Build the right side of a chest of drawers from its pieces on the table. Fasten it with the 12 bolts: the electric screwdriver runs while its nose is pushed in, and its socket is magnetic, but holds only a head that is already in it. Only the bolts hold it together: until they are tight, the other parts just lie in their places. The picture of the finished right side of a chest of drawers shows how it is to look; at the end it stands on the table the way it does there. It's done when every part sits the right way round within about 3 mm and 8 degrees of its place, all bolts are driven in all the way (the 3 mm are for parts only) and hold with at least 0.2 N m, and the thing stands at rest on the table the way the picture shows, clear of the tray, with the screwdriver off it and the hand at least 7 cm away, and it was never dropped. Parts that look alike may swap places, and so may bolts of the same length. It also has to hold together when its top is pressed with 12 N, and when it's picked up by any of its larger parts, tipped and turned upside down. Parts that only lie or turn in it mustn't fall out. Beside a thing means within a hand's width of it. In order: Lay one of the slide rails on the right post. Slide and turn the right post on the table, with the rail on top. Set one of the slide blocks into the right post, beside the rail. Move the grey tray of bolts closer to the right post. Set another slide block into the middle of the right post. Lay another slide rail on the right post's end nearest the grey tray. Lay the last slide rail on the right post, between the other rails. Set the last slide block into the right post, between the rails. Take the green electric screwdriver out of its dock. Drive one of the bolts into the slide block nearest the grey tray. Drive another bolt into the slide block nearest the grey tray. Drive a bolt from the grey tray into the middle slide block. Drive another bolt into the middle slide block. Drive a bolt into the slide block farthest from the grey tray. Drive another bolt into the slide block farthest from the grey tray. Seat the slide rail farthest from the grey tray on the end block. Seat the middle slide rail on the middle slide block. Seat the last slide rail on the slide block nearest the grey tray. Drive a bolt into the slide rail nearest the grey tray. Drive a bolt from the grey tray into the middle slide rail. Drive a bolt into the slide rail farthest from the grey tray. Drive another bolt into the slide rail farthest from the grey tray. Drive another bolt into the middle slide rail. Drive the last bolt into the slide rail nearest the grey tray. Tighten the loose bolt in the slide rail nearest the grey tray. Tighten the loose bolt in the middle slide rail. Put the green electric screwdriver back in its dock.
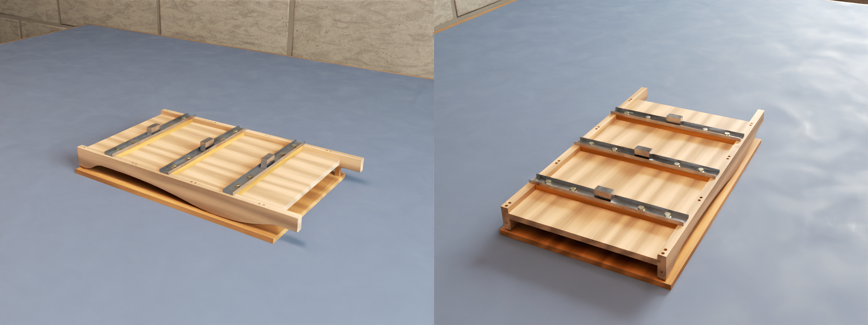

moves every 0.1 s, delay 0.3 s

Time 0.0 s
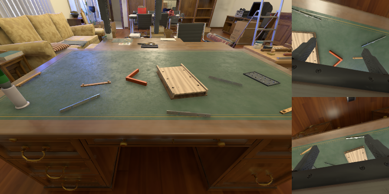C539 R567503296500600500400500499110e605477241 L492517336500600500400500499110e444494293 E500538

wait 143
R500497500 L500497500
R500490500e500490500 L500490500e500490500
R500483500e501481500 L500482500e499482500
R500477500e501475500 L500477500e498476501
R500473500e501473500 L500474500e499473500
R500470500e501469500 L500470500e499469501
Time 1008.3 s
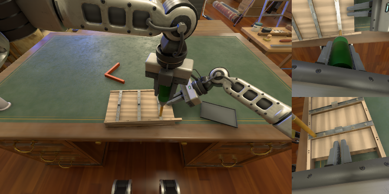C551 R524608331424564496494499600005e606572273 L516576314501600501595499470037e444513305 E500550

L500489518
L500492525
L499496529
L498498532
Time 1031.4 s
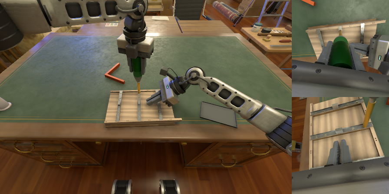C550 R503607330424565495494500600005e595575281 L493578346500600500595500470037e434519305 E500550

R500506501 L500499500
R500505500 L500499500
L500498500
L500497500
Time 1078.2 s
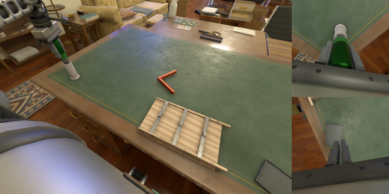C551 R600556276500600500548500587005e626527214 L398582383501600500501500400037e401529310 E530550

L499501499
hold
hold
hold
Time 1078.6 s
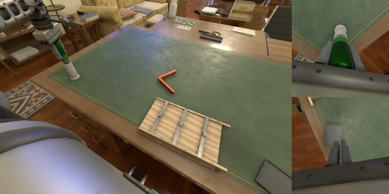C551 R600556276500600500548500587005e626527214 L398584383501600500501500400037e401529310 E530550

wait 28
R500500500500500500535 L500502499499500501521
hold
L500502500
hold
L500502500500500500500
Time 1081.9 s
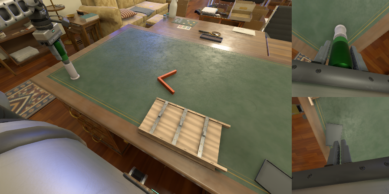C550 R600556276500600500548500587020e626527214 L398584383501600500501500400058e400529310 E530550

hold
hold
L500500501
L500498501
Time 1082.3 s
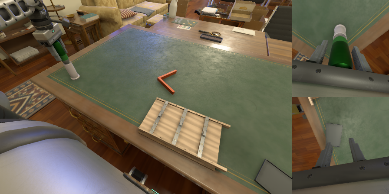C550 R600556276500600500548500587040e626527214 L398584383501600500501500400058e401529311 E530550

L500490501
L500480500
L500469500
L499461500
L501459501
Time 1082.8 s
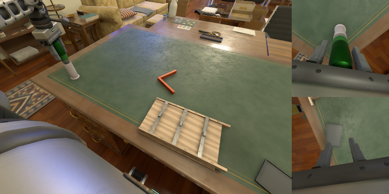C551 R601556276500600500548500587040e626527214 L398581383500600500501500400058e401528310 E530550

L503461501
L502470501
L500480500
L499490500
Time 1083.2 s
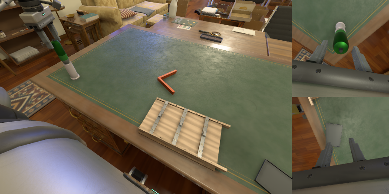C551 R601556276500600500548500587040e626527214 L398566383501600500501500400058e402525312 E530550

L499496500
hold
hold
hold
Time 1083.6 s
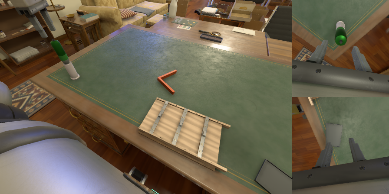C551 R601556276500600500548500587040e626527214 L398556383501600500501500400058e405522314 E530550

hold
hold
hold
hold
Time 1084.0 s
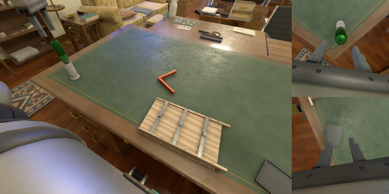C551 R600556276500600500548500587040e626527214 L398556383500600500501500400058e405522314 E530550

hold
hold
hold
hold
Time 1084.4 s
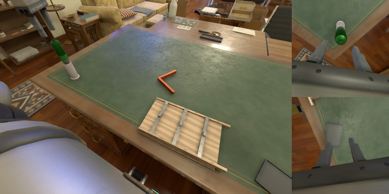C551 R601556276500600500548500587040e626527214 L398556383500600500501500400058e405522314 E530550

done
